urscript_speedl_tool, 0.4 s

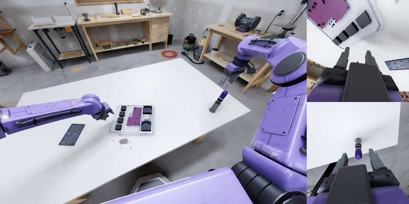R 458 403 516, 0 100 0, 96 1 27, 66. L -290 548 365, -3 94 34, -76 20 -62, 51. Base. Camera 655, 0 75 66, 100 0 0

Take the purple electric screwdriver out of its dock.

speedl(in_tool([-0.068, -0.001, 0.022, 0.01, -0.01, 0.39]), a=5) # right
rq_move(75) # right
speedl(in_tool([-0.112, 0.171, -0.013, -0.18, 0.33, -0.59]), a=5) # left
rq_move(140) # left
set_base([0.000, 0.000, 0.000])
